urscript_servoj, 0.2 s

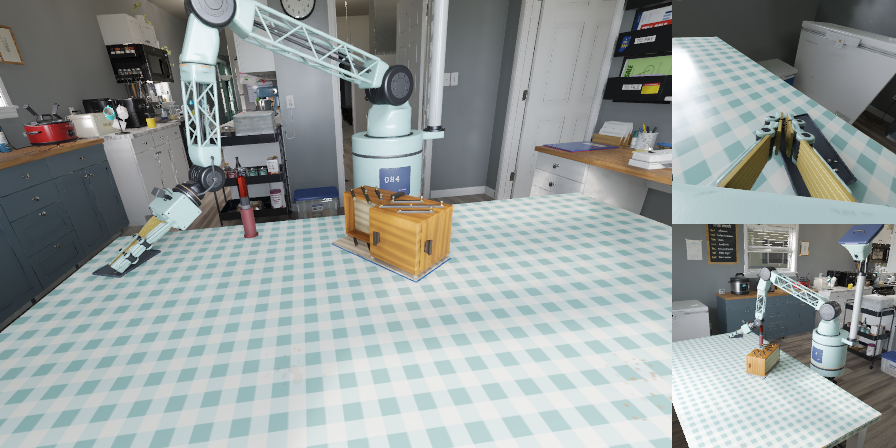R joints 67 65 108 158 53 2, 508 -871 28, 58 -64 -50, -73 -68 2, 6. Torso joints 155. Base. Camera 1327 -337 430, -92 7 -39, 10 99 -6
servoj([1.1682, 1.1307, 1.8814, 2.7660, 0.9217, 0.0352])
rq_move(247)
set_torso([0.155])
set_base([0.000, 0.000, 0.0000])

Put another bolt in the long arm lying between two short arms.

servoj([1.1677, 1.1079, 1.8905, 2.7623, 0.9042, 0.0585])
rq_move(255)
